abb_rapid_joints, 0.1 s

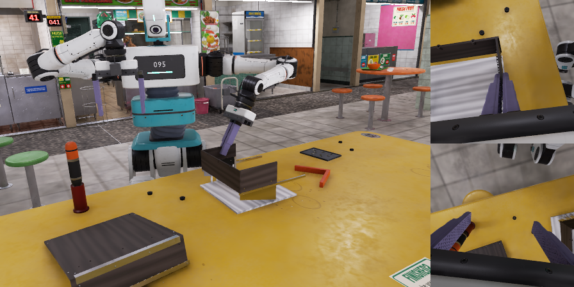R joints 96 32 -71 102 -79 110 -107, 422 -128 280, 0 0 -100, 0 100 0, 128. L joints 79 72 -88 117 -84 56 -27, 436 208 115, 19 -47 -86, -93 -38 0, 4. Torso joints 331. Base. Camera 1604 45 500, -95 11 -29, 13 99 -4
T_ROB_R: MoveAbsJ [96.4,32.4,-71.5,102.5,-79.5,110.1,-107.1], vmax, fine, tool0;
T_ROB_R: g_MoveTo 128.0;
T_ROB_L: MoveAbsJ [78.9,71.6,-88.2,117.0,-83.8,56.1,-27.0], vmax, fine, tool0;
T_ROB_L: g_MoveTo 3.9;
Set_torso [330.6];
Set_base [0.0,0.0,0.0];

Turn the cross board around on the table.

T_ROB_L: MoveAbsJ [79.0,71.4,-88.3,117.2,-84.5,56.1,-25.2], vmax, fine, tool0;
T_ROB_L: g_MoveTo 0.0;
Set_base [0.0,0.1,0.0];
